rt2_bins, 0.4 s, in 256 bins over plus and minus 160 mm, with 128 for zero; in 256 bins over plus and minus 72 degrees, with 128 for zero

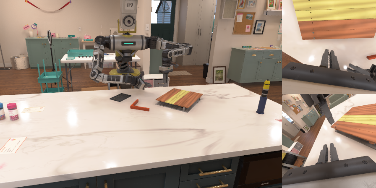R 363 116 95, -35 87 -35, 93 26 -28, 9. L 364 241 120, 0 0 -100, 48 -88 0, 6. Base. Camera 1789 -300 559, -91 22 -34, 23 97 2

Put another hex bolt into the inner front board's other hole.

0 123 73 119 78 149 95 233 133 184 105 128 128 146 255 128 128 128
